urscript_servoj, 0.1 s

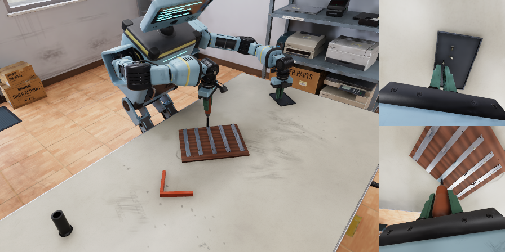R joints 136 28 -103 106 109 -77 60, 450 -74 163, -11 9 -99, 25 -96 -11, 31. L joints 96 53 -68 75 76 -88 -20, 576 428 27, -1 0 -100, 63 78 -1, 8. Torso joints 363. Base. Camera 1162 -928 851, -57 58 -59, 74 67 -5
servoj([2.3804, 0.4800, -1.8048, 1.8545, 1.9095, -1.3485, 1.0484]) # right
rq_move(184) # right
servoj([1.6758, 0.9267, -1.1915, 1.3034, 1.3257, -1.5432, -0.3487]) # left
rq_move(237) # left
set_torso([0.363])
set_base([0.000, 0.000, 0.0000])

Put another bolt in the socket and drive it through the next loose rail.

servoj([2.3732, 0.4823, -1.8090, 1.8674, 1.8991, -1.3392, 1.0584]) # right
rq_move(255) # right
rq_move(235) # left
